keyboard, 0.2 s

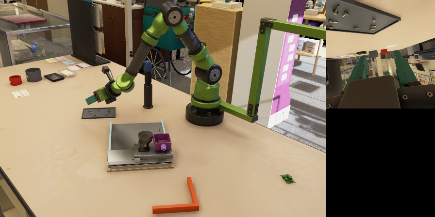R -288 571 1263, -69 54 49, -58 0 -82, 50. Camera 658, 1 44 90, 100 -2 0

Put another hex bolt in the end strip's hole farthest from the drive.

> f17 i1
